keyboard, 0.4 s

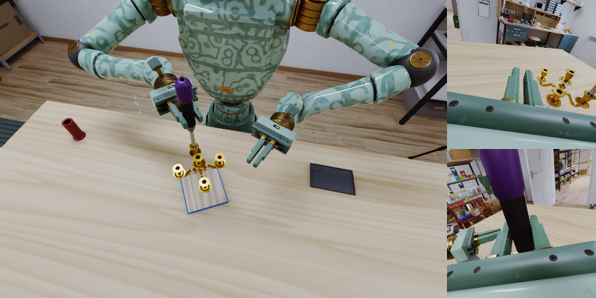R -75 388 354, 53 0 -85, -85 0 -53, 29. L 79 475 294, -60 10 -79, -80 0 60, 9. Base. Camera 690, 0 82 57, 100 0 0

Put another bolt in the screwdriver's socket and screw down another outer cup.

R> a1 f3 x28
